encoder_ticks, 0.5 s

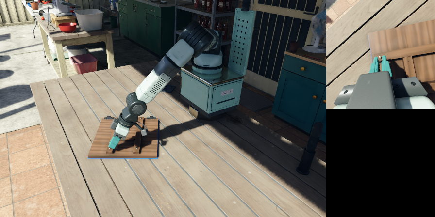R joints -46 69 -38 94 49 12 17, 573 88 51, 42 -24 -87, -50 -86 0, 11. Camera 830 963 729, -43 -75 -49, -87 50 0
1529,2836,1619,3116,2608,2181,2247,11

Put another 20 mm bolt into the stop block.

1777,2666,1868,3303,2556,1972,2126,24
